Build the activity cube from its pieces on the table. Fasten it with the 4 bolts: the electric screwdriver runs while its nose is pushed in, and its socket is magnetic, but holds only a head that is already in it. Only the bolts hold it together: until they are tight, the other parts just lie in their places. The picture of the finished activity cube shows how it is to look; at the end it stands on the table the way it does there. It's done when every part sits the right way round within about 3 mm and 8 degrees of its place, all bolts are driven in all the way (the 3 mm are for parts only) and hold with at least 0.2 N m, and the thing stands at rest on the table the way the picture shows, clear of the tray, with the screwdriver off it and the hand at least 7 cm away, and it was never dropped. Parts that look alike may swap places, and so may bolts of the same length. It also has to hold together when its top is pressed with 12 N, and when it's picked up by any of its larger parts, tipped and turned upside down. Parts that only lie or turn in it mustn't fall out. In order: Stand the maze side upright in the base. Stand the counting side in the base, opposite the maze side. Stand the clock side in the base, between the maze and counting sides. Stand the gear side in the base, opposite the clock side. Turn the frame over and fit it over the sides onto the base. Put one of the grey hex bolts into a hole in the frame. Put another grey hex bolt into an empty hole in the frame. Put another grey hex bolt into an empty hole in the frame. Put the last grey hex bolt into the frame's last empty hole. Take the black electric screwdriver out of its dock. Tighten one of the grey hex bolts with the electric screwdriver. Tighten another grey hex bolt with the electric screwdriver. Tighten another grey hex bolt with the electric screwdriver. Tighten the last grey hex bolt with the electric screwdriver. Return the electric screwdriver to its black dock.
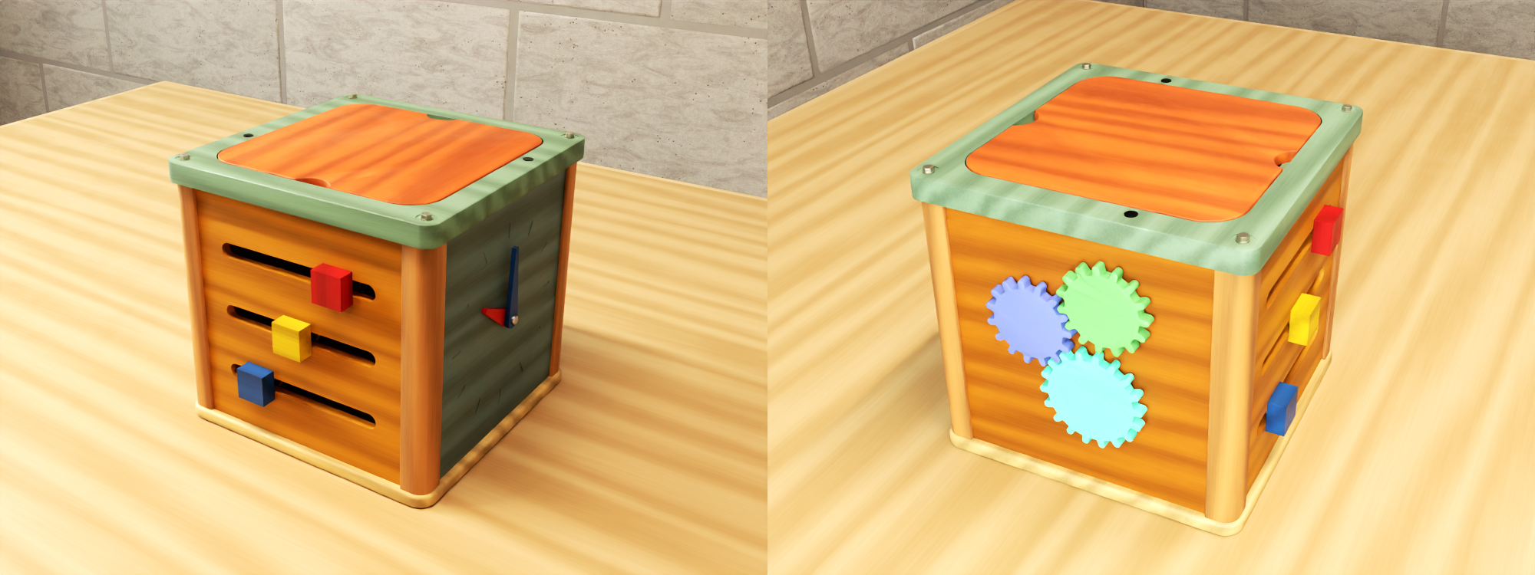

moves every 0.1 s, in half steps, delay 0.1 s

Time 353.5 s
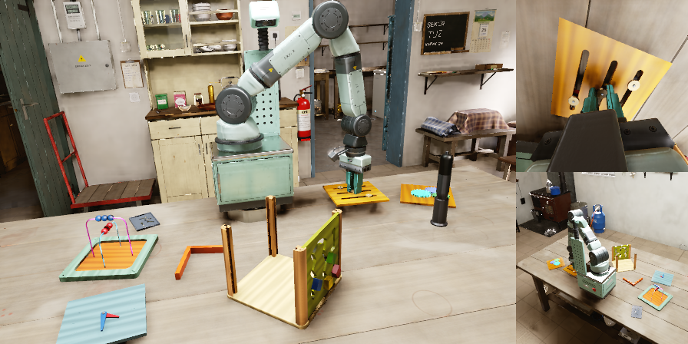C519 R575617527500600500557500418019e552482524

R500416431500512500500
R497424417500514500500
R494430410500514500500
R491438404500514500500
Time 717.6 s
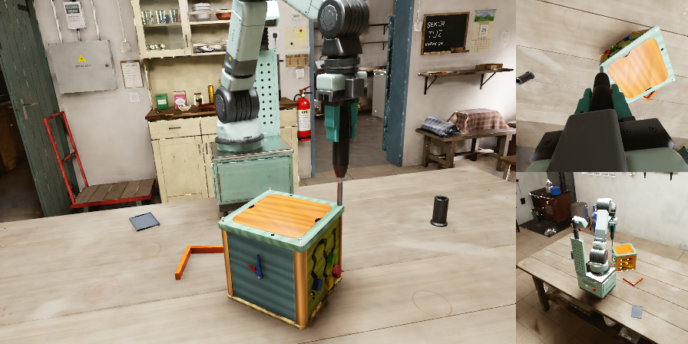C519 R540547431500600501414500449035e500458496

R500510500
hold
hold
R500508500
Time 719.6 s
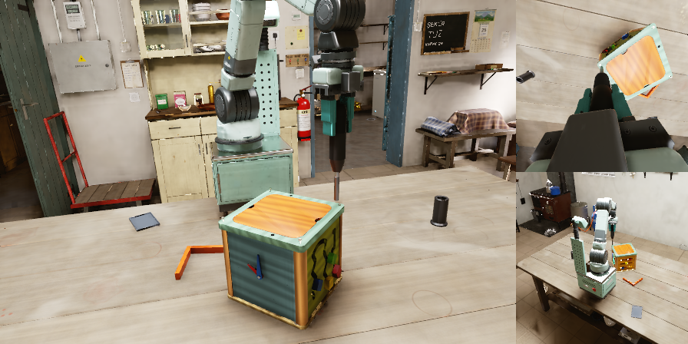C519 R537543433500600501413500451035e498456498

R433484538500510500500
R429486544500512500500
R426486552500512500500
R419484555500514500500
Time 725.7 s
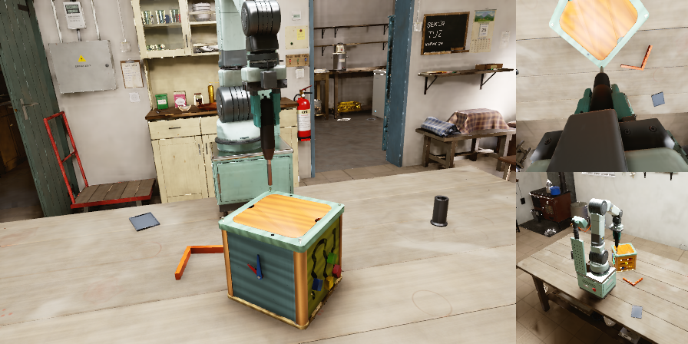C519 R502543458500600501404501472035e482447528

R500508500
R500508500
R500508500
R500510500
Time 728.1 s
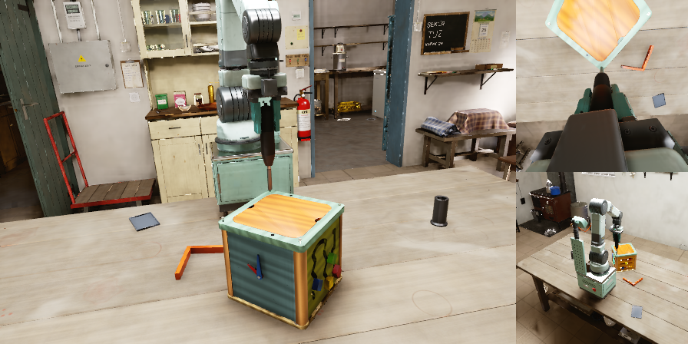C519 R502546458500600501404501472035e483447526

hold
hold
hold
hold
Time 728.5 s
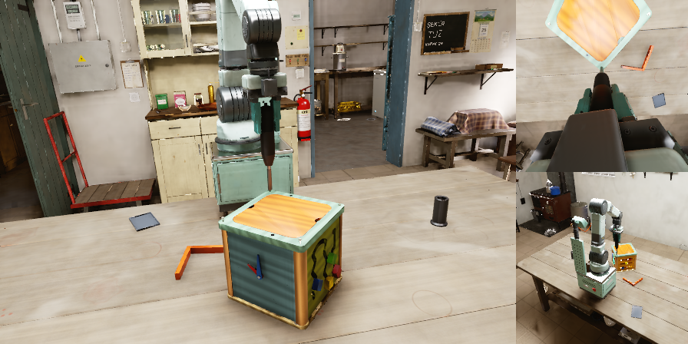C519 R502547458500600501404501472035e483447526

hold
R500508500
hold
hold
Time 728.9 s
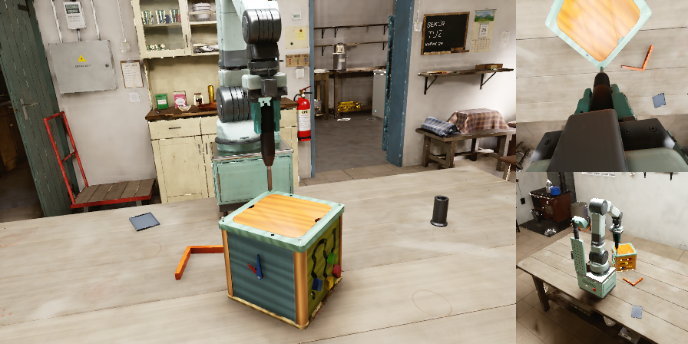C519 R502547458500600502404501472035e483447526

hold
hold
hold
R501508502
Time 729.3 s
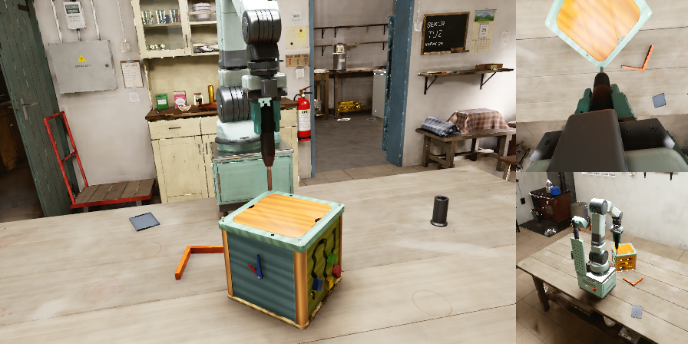C519 R502547458500600502404501472035e483447526

hold
hold
R500506500
hold
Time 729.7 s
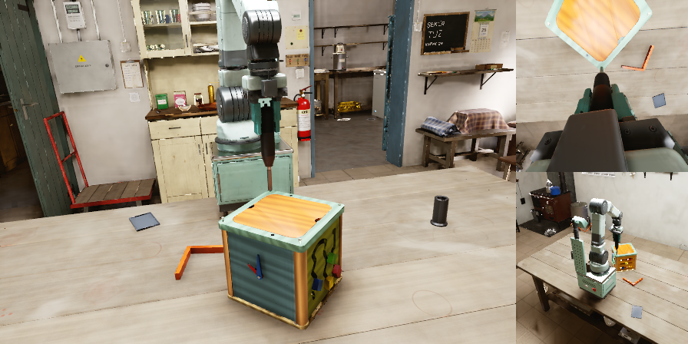C519 R502547458500600501404500472035e483447526

hold
hold
hold
hold
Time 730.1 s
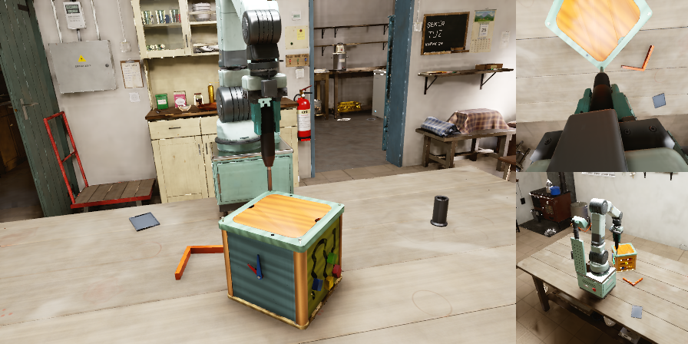C519 R502547458500600502404501472035e483447525

hold
hold
R500508500
hold
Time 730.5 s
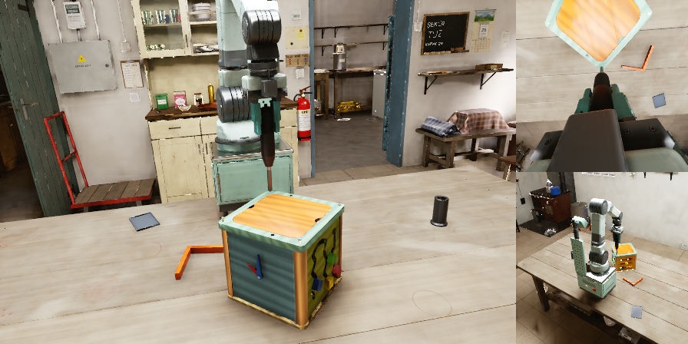C519 R502547458500600502404501472035e483447525

hold
hold
hold
hold
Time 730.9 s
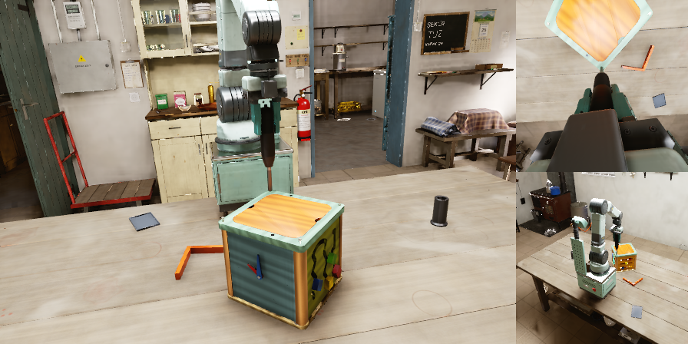C519 R502547458500600502404501472035e483447525

hold
R501508502
hold
hold
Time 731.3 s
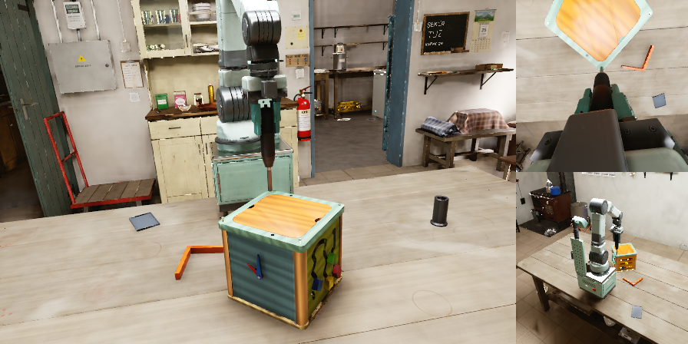C519 R502547458500600502404501472035e483447525

R500506500
hold
hold
hold
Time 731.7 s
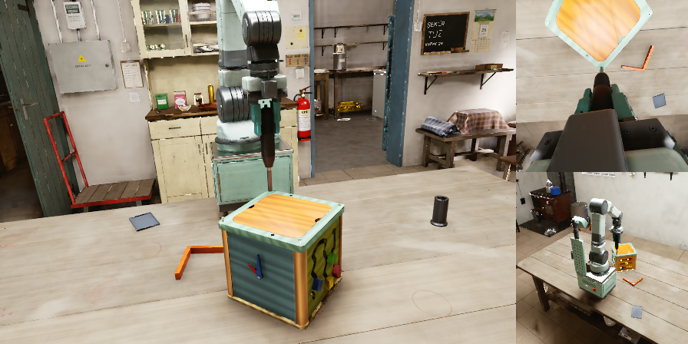C519 R502548458500600502404501472035e483447525

hold
hold
hold
hold
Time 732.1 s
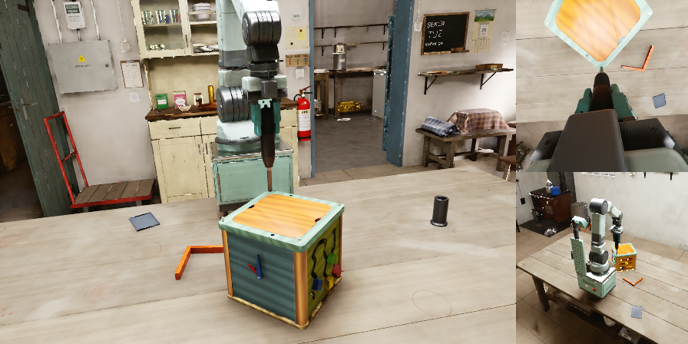C519 R502548458500600502404501472035e483447525

hold
R500506500
hold
R500508500
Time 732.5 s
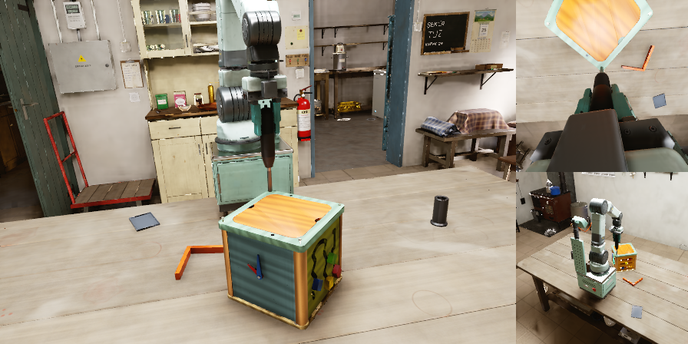C519 R502548458500600502404501472035e483448525

hold
hold
hold
hold
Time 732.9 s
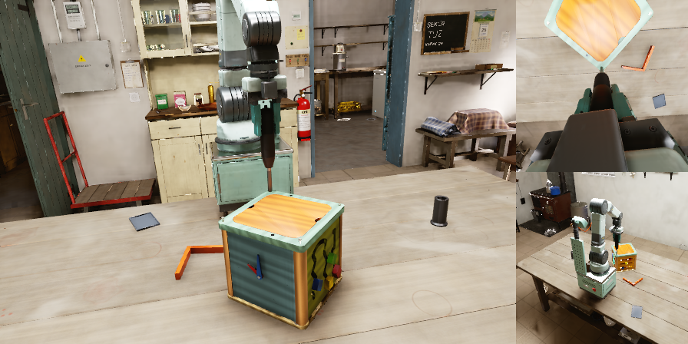C519 R502548458500600502404501472035e483448525

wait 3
R500502500
R500492500
R500488500
hold
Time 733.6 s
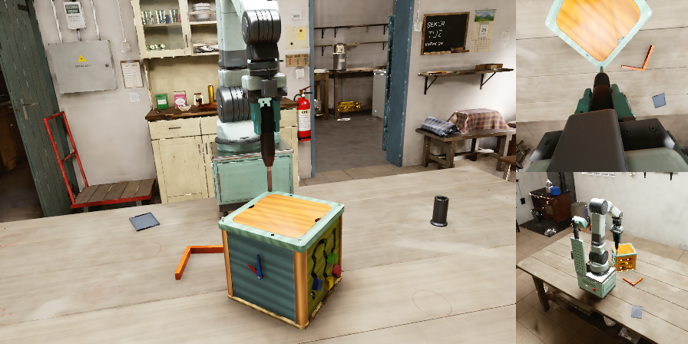C519 R502547458500600502404501472035e483447526

R502494499
hold
hold
R500496500
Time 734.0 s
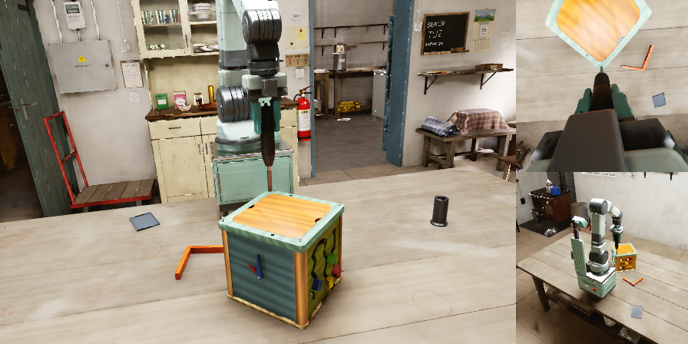C519 R502547458500600502404500472035e483447526

R500500500
R500506500
R500510500
R500508500
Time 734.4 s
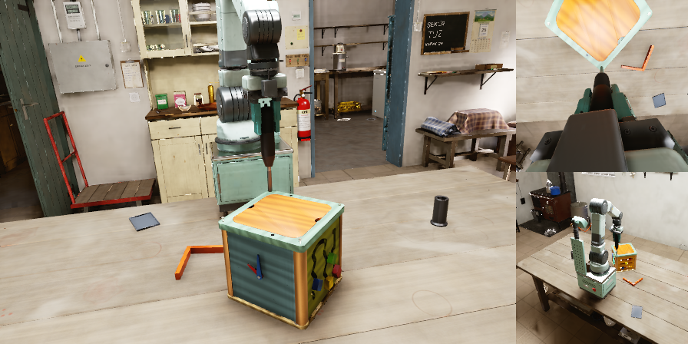C519 R502547458500600502404501472035e483447526

R500508500
hold
hold
R500506500
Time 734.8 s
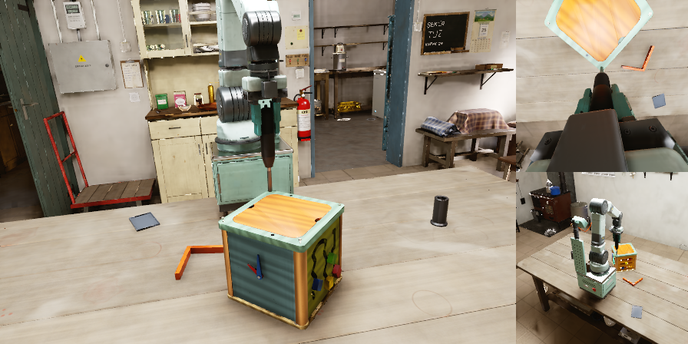C519 R502548458500600502404501472035e483448525

hold
hold
R500506500
hold
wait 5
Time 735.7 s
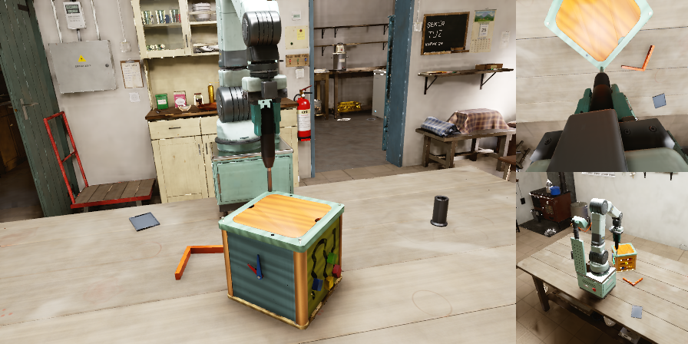C519 R502548458500600502404501472035e483448525

R500492500
R499476498
R494470485497506499500
R486468467500510500500
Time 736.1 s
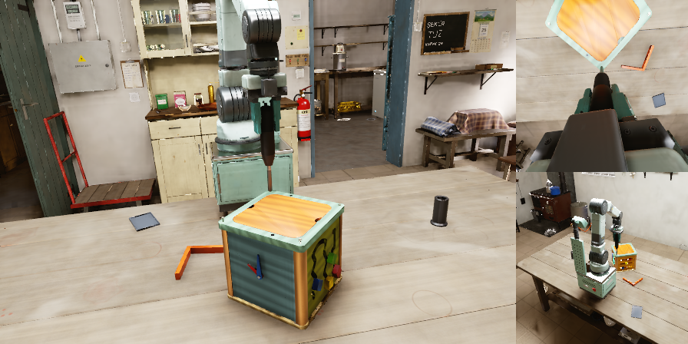C519 R502546458500600502404501472035e483447526

R477476449500514500500
R469482435500514500500
R462486427498516501500
R457488425498516501500
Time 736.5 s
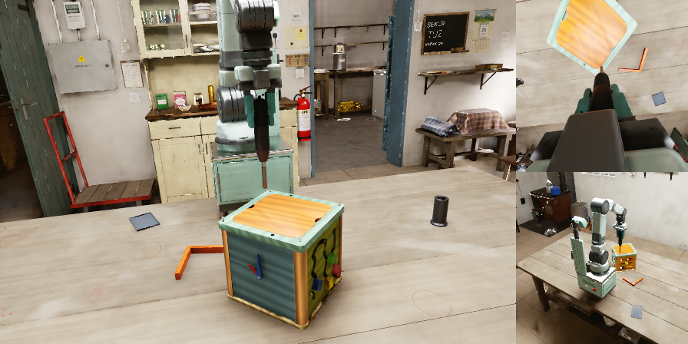C519 R498541448501600501402501481035e483448521

R447488422498516501500
R439486419500516500500
R432488424500518500500e485518437
R434494432497518499500
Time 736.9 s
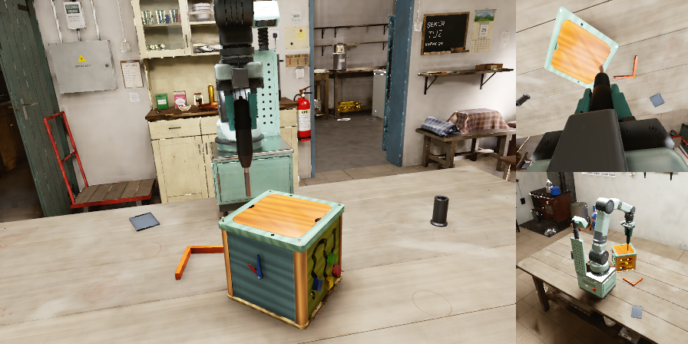C519 R487539432501600501400501492035e484451508

R447504450497516499500
R468512468500510500500
R485510484
R493502494498502501500
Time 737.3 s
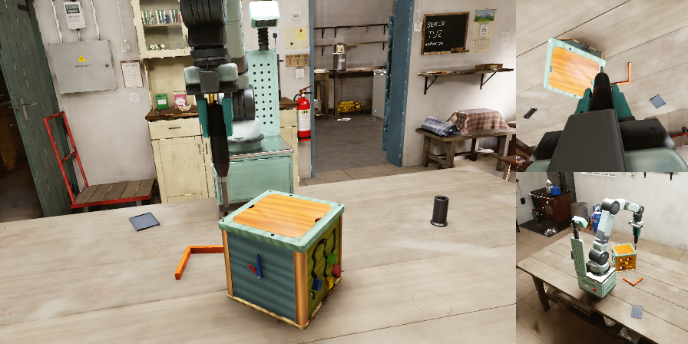C519 R477539421501600501400501503035e481454498

hold
hold
hold
hold
hold
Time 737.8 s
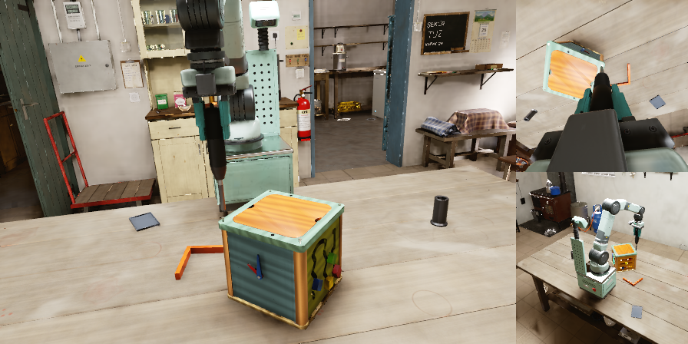C519 R476540420501600500400501504035e481454498

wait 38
R500502500503500501500
R499508498
R499510498
R499510498
R500510500
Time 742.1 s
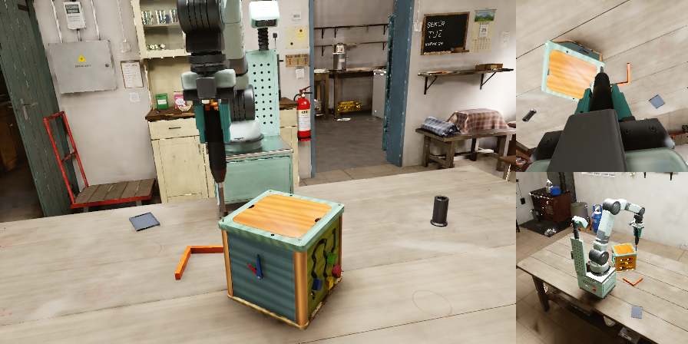C519 R476542420500600501400500504035e481455497

R500510500
R500510500
R500510500
R500510500
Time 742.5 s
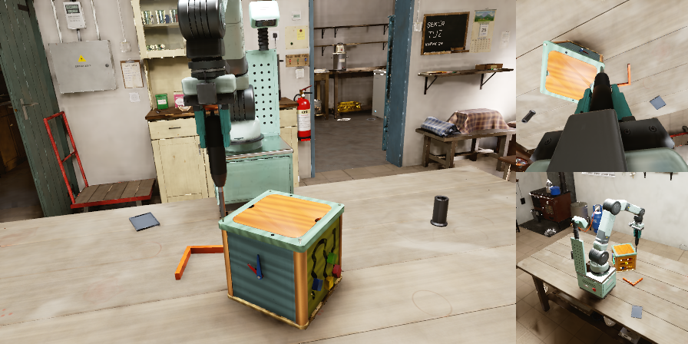C519 R476544420500600501400500504035e481455496

R500510500
R500510500
hold
hold
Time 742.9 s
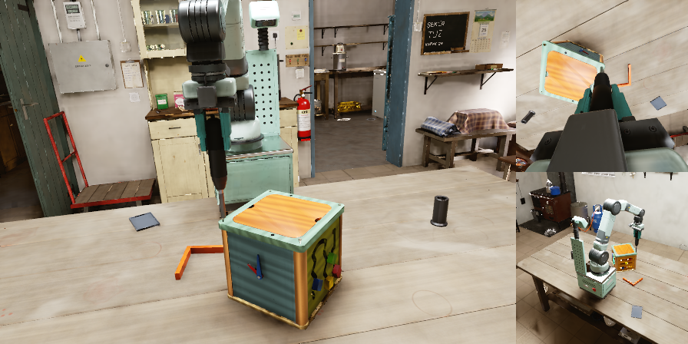C519 R476545420500600501400500504035e481456495

R501508502
hold
R503508501
R501508502
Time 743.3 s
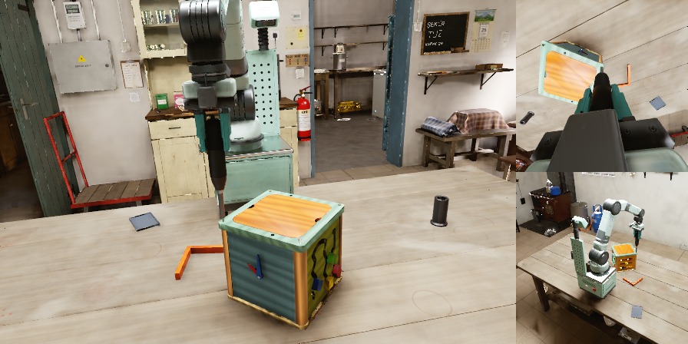C519 R476546420500600501400500504035e481456495

R501508502
hold
hold
R502508499
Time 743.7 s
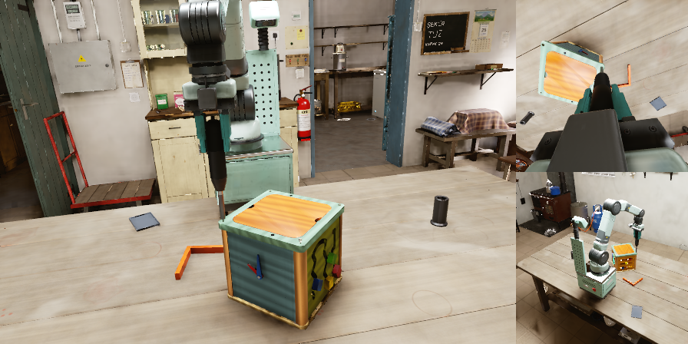C519 R476546420500600501400500504035e481456495

hold
hold
R501508502
hold
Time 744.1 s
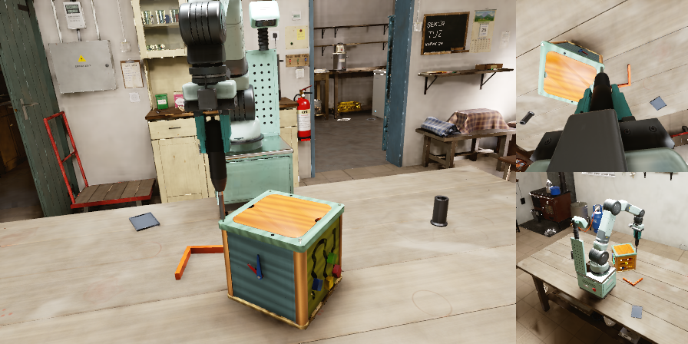C519 R476546420500600501400500504035e481456495

hold
hold
hold
hold
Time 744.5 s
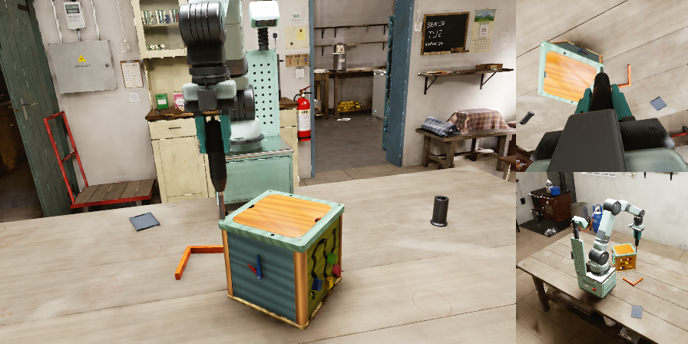C519 R476546420500600501400500504035e481456495

hold
hold
hold
hold
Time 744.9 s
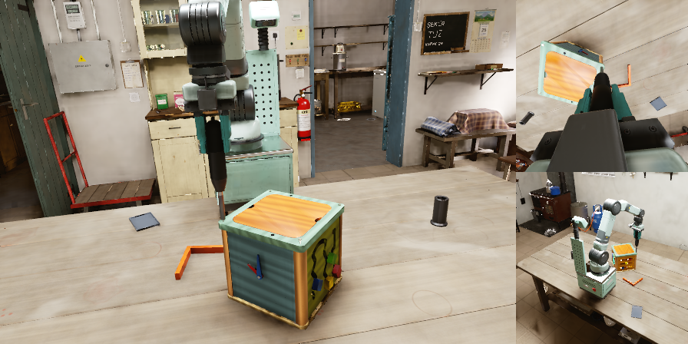C519 R476546420500600501400500504035e481456495

hold
R503508501
hold
hold
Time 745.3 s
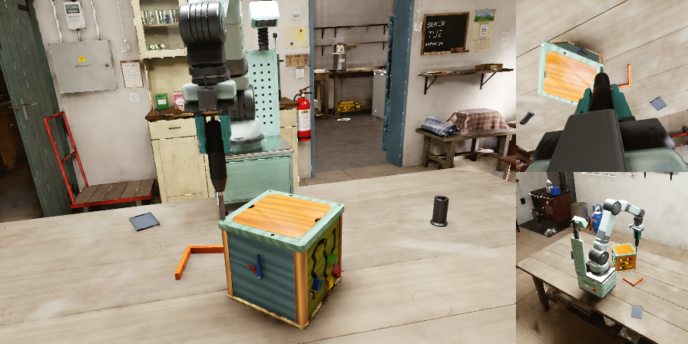C519 R476547420500600501400500504035e481456495

R500508500
hold
hold
hold
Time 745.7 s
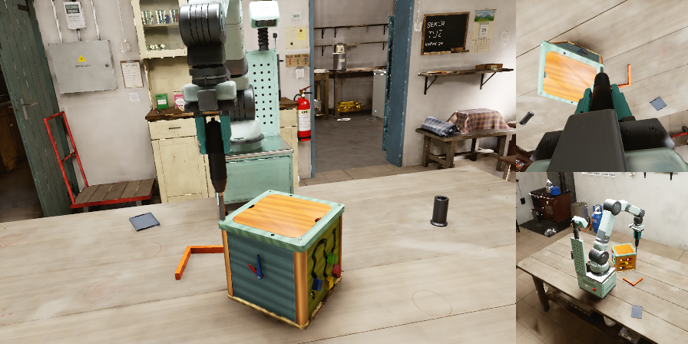C519 R476547420500600501400500504035e481456495

R503508501
hold
hold
R501508502
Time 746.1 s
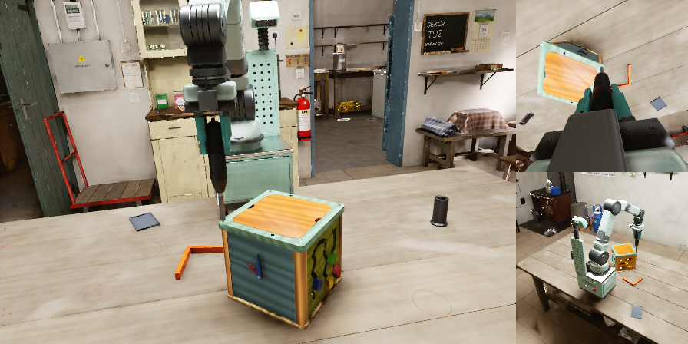C519 R476547420500600501400500504035e481456495

hold
hold
hold
hold
